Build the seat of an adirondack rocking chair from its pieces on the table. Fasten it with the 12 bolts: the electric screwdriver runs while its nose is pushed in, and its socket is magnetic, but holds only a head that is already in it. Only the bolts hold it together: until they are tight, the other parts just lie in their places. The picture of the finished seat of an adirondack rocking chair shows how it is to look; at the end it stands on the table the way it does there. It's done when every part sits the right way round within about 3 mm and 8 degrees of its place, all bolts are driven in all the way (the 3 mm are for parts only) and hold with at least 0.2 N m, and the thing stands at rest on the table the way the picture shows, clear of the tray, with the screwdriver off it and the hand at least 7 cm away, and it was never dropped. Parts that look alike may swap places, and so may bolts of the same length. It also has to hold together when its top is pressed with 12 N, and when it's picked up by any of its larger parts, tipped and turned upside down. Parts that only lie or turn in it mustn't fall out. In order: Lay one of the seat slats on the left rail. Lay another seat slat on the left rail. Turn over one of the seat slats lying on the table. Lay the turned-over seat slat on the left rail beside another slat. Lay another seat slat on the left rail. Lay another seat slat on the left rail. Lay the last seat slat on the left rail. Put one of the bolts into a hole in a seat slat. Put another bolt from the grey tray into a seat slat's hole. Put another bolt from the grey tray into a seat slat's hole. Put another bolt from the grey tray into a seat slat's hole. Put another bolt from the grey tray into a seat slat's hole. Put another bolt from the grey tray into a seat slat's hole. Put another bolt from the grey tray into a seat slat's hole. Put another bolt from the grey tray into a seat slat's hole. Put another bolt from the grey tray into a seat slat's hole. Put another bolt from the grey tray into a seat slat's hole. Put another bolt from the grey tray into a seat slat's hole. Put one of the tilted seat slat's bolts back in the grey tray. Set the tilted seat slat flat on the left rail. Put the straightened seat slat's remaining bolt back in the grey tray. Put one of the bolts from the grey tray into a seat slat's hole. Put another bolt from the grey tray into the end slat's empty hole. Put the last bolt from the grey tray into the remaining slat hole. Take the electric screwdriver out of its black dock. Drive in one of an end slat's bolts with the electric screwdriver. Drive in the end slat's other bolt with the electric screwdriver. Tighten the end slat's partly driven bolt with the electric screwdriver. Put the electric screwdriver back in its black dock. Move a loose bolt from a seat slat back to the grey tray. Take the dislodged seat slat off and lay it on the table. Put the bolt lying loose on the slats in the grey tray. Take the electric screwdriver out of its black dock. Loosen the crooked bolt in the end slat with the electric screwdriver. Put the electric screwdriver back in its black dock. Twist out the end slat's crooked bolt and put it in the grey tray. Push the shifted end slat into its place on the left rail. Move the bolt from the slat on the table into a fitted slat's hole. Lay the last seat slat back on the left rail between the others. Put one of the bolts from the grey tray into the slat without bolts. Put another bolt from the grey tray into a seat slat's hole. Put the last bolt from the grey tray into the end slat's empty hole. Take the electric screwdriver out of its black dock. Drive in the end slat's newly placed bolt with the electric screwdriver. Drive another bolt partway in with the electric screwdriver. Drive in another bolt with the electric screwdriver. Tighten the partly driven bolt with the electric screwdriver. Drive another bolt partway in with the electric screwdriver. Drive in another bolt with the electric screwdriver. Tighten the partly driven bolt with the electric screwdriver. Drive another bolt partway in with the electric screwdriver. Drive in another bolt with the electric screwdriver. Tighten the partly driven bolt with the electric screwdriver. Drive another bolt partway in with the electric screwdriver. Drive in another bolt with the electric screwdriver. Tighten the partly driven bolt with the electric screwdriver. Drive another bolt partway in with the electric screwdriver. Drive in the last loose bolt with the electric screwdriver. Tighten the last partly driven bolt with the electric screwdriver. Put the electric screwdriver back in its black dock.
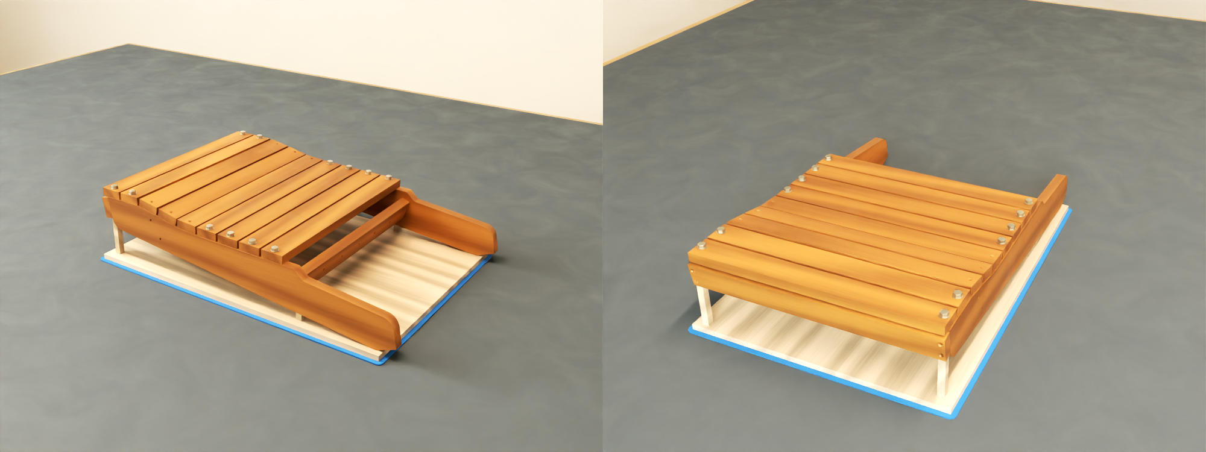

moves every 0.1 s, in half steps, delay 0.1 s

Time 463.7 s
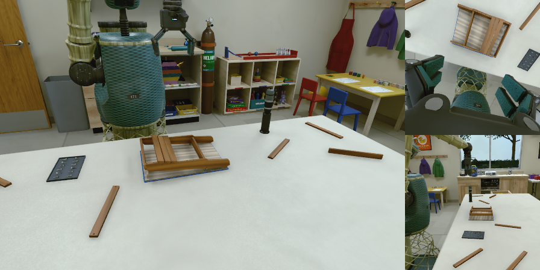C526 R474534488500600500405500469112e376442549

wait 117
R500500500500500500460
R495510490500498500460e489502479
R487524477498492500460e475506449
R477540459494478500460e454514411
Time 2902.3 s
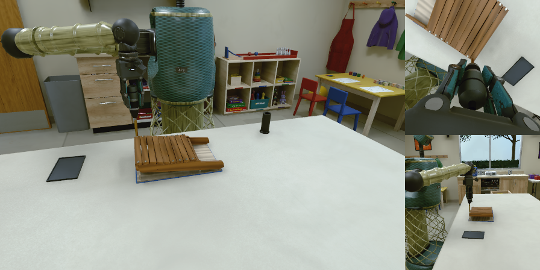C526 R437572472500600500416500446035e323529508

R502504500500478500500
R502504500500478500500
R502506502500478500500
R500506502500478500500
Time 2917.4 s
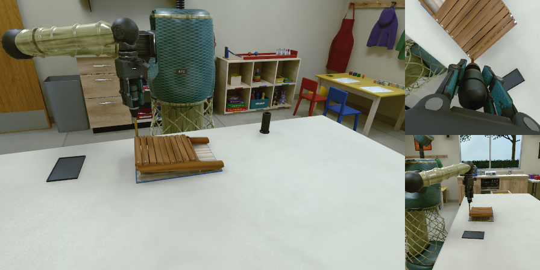C526 R437572472500600500431500428035e323530508

R502498498
R504496498
R504496500498500502500
R504496502
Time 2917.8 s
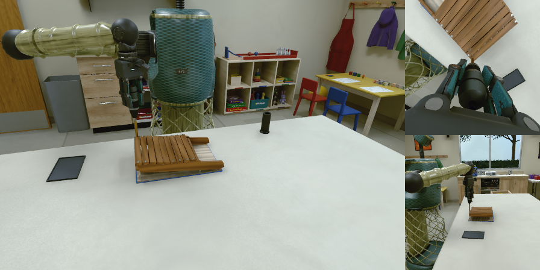C526 R437572472500600501431501428035e323530508

R502496504
hold
R500496504
R498498502
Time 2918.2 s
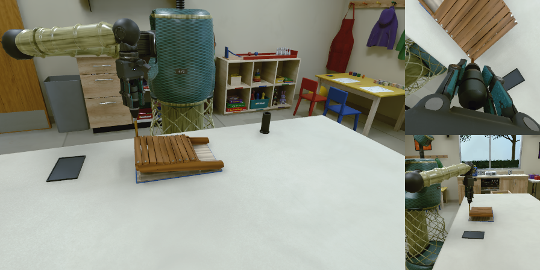C526 R437572472500600500431499428035e323530508

R498498500
hold
R502498498
hold
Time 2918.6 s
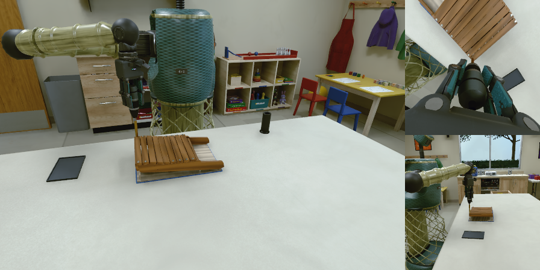C526 R437572472500600500431500428035e323530508

hold
R500500502500506500500
R500500500500524500500
R500500500500548500500e500502500
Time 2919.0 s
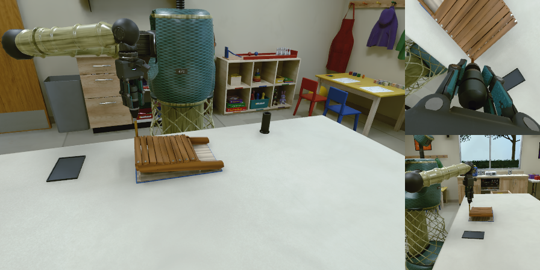C526 R437572472500600500429500429035e323530508

R502500500500576502500
R502500500500594502500e500496500
R500500500498602500500
R500500500498602500500e498496502
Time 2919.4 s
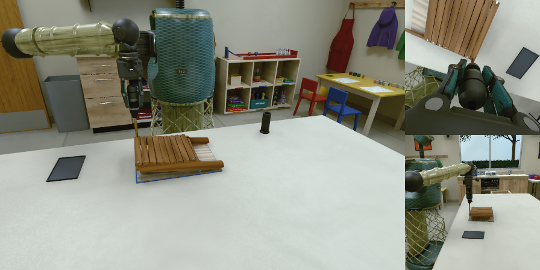C526 R437572472500600500404500473035e323529508

R500498500500602500500
R500500500500602500500
R500500500500602500500e498494502
R500500500500602500500
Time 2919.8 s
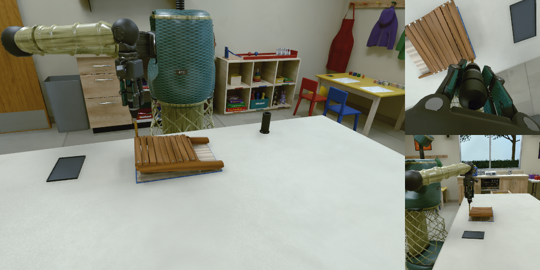C526 R437572472500600500412500548035e323527509

R500500500500602500500e498496500
R500500500500602500500
R500500500500602500500
R500500502498602500500e498496504
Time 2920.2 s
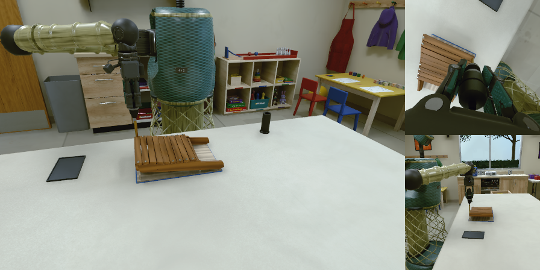C526 R436572472500600500470499595035e323525509

R500498502498602500500
R500498500500602500500
R502500500500602500500e498492502
R502500502498600502500
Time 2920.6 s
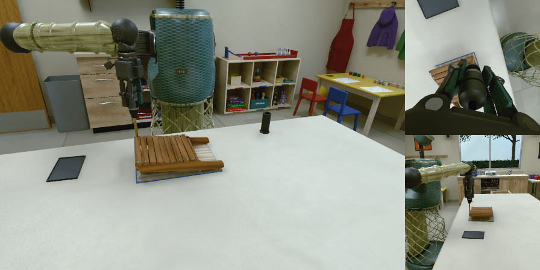C526 R436572472500600501545499589035e323523510

R502500502498602500500e498494502
R500500500498604500500
R500500500498602500500
R502500500498596500500e498496502
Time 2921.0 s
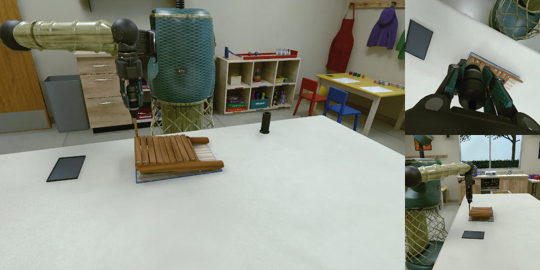C526 R436572472500600501594500534035e323522510

R502500502498576500500
R502500500498554500500
R500500500500526500500
R502500500500508500500
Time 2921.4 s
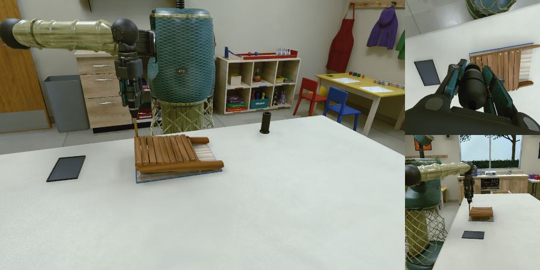C526 R437572473500600500597500477035e322520510

hold
hold
hold
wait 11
R500498500498496500500
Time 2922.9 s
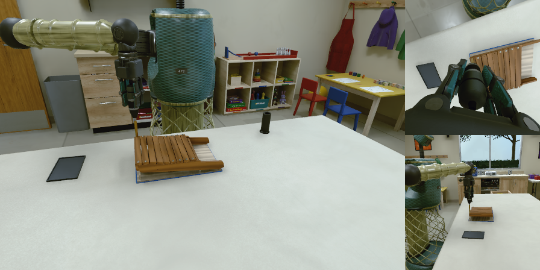C526 R437572473500600501596500474035e323520510

R500494500498494500500
R500490500
R500486500
hold
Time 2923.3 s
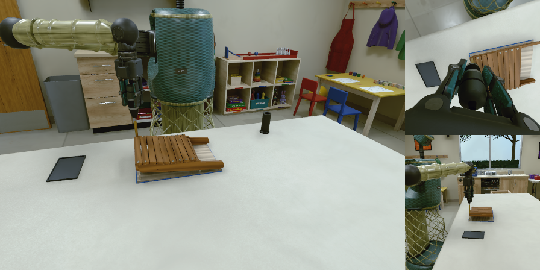C526 R436572472500600500597500476035e322520510

R502494502500500500500
hold
hold
hold
R502498500500496500500
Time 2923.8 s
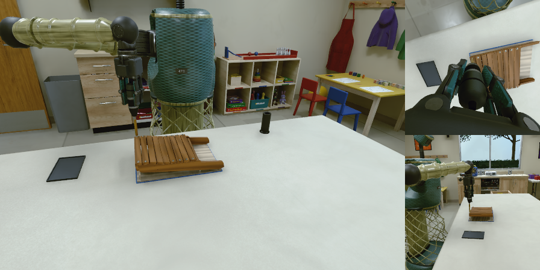C526 R436571472500600500597500476035e322519510

R500498500500478500500
R500498502500456500500
R500496502500430500500e500512498
R500496500500410500500
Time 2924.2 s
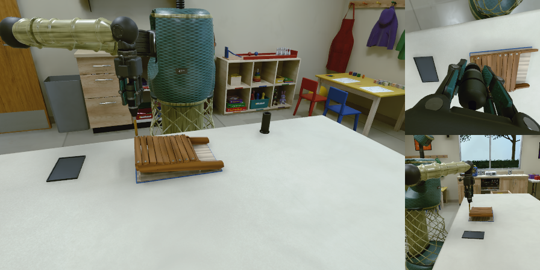C526 R436571472500600500600500493035e322519510

R500498498500402500500
R500498500500400500500e502512498
R502498500500400500500
R502498500500400500500
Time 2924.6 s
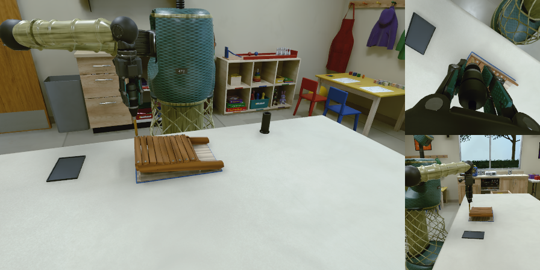C526 R436571472500600500586500552035e322522510

R502496500500398500500e502508496
R502496500500398500500
R502498500500398500500
R502498500500400500500e502512496
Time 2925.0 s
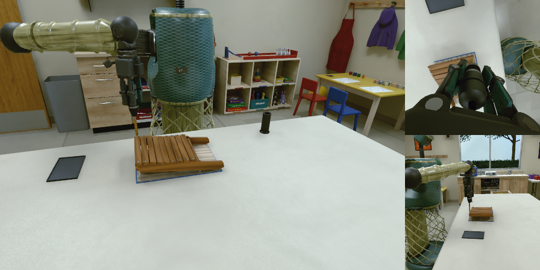C526 R436571472500600500517500599035e323524509

R502496500500400500500
R502500500500400500500
R502500500500400500500e504512498
R502496502500398502500
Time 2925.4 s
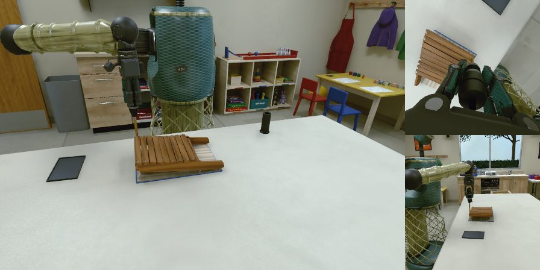C526 R437571472500600500445500583035e323526509

R502496502500398502500
R502494500500398500500e502508498
R502498502502398500500
R502498502502400500500
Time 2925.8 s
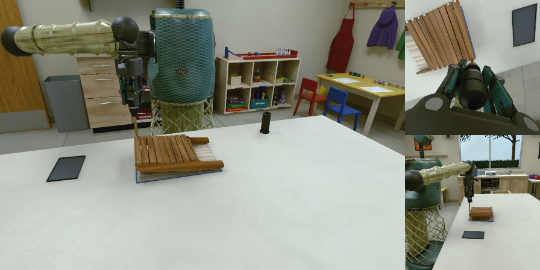C526 R437571472500600500402500522035e323528508

R502498500500400500500e500508498
R502498502500402500500
R500498502500420500500
R500498502500442500500
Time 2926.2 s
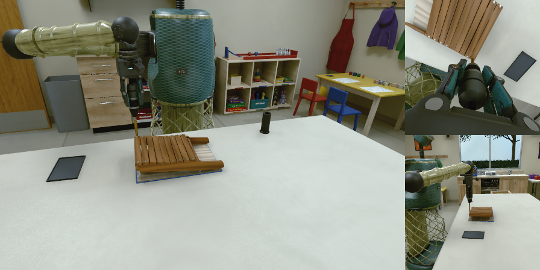C526 R437571472500600500414500450035e323530508

R502498502500470500500
R502500500
R502502500500498500500
R500502502e498510500
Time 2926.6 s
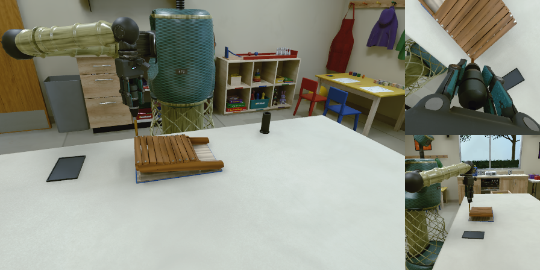C526 R437571472500600500431500428035e323530508

hold
R498500502
hold
R500498500
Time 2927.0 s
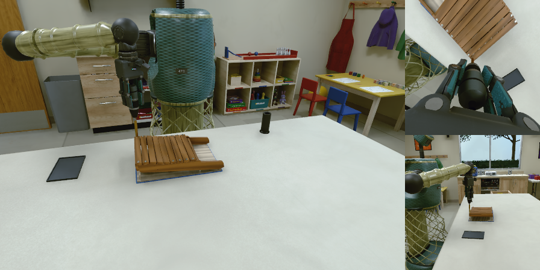C526 R437572472500600500431500428035e323531508

R502496498
R504496498
R504496500
R504496502
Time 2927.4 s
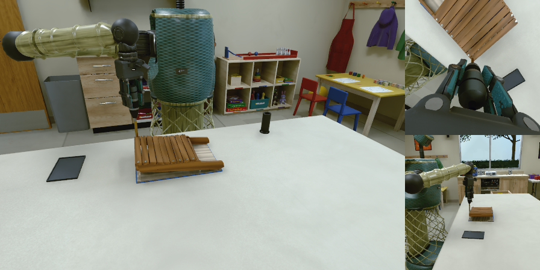C526 R437572472500600501431500428035e323531508

hold
R502496504
R500496504
R498498504
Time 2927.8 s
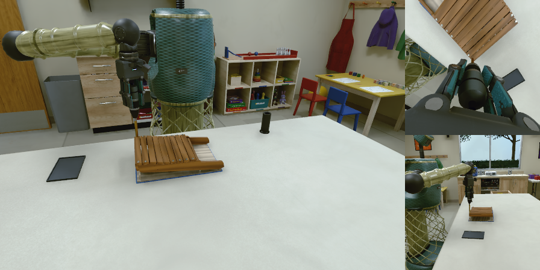C526 R437572472499600500431500428035e324531507

R498498500
hold
hold
R502500500
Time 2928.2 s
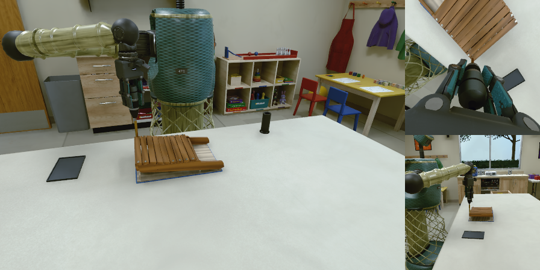C526 R437572472500600500431500428035e323531508

hold
R502500500500504500500
R502500500500522500500
R502500500500544500500
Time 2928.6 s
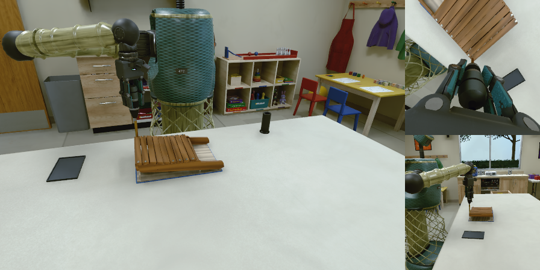C526 R437572472500600500431500428035e323531508

R500500500500570500500e498498502
R500500500500590500500
R500500500500600500500e498496502
R500500500500600500500
